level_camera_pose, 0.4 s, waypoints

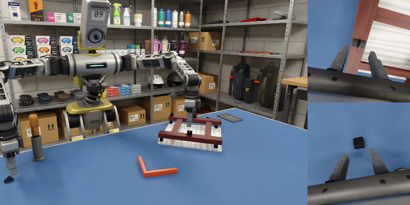R -508 459 745, 0 100 -1, -66 0 76, 46. L 179 383 1049, 1 100 0, 25 0 97, 46. Base. Camera 507, 0 26 96, 100 -1 0
R373615436500600499434500576046 L545596512501600500525500597046 B500500500

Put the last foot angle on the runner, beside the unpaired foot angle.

R372623437500600499436500577044
